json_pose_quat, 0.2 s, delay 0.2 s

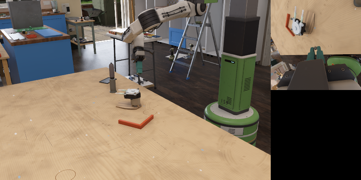R 662 -103 150, 26 49 -83, -12 -84 -53, 11. Base. Camera 1453 1291 645, -45 -82 -36, -87 49 -4
{"arm": {"position": [0.662, -0.103, 0.150], "rotation": [0.270, -0.952, 0.095, -0.110], "gripper": 0.011}, "base": [0.000, 0.000, 0.000]}

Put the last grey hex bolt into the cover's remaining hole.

{"arm": {"position": [0.700, -0.071, 0.146], "rotation": [0.237, -0.956, -0.022, -0.174], "gripper": 0.000}}
